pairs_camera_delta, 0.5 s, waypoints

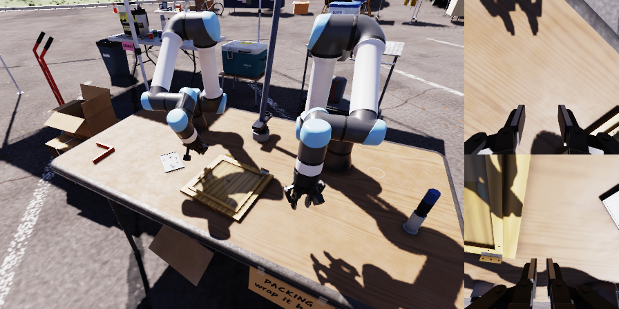R -152 -17 1161, 20 42 89, -94 -17 29, 12. L 230 160 813, 3 80 60, -98 14 -14, 40. Camera 773, -3 -80 -60

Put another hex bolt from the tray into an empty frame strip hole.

R: position x=-168 y=-9 z=+52 rotation rx=+27.3 ry=+4.2 rz=-7.7 grip=-1 | L: position x=+0 y=+0 z=+0
